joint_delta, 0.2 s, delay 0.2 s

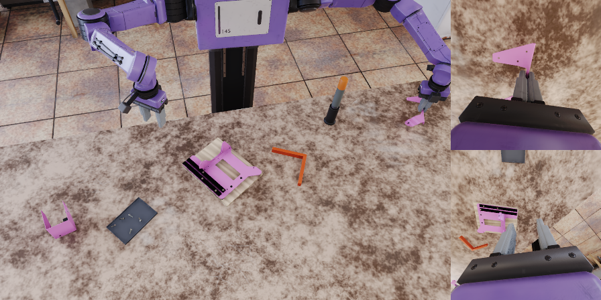R joints 108 65 84 99 57 123 25, 502 -330 1046, 0 0 -100, -55 -84 -1, 44. L joints 136 85 18 66 81 81 113, 385 694 829, -1 2 -100, 34 94 2, 5. Torso joints 735. Base. Camera 1260 -196 1932, -57 7 -82, 12 99 0

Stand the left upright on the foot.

R491467501478506490498500 L519531503491465518487495 T502 B511500518
